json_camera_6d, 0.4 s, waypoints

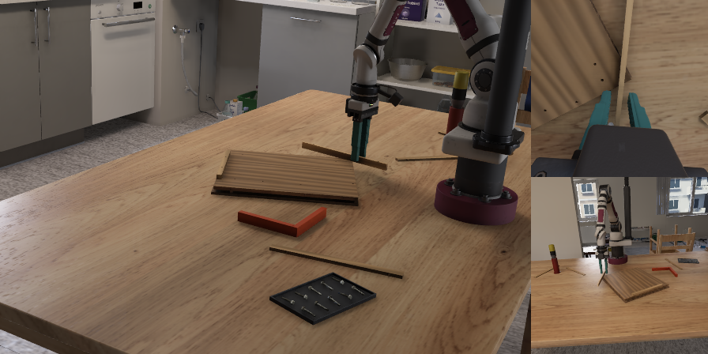R 226 -55 1825, -6 94 32, 60 -22 76, 23. Camera 567, 6 -94 -32
{"arm": {"position": [0.226, -0.055, 1.825], "rotation": [-0.794, -0.238, 0.559, 0.605, -0.224, 0.764], "gripper": 0.023}}

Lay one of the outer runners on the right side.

{"arm": {"position": [0.226, -0.051, 1.827], "rotation": [-0.794, -0.241, 0.558, 0.605, -0.224, 0.764], "gripper": 0.023}}
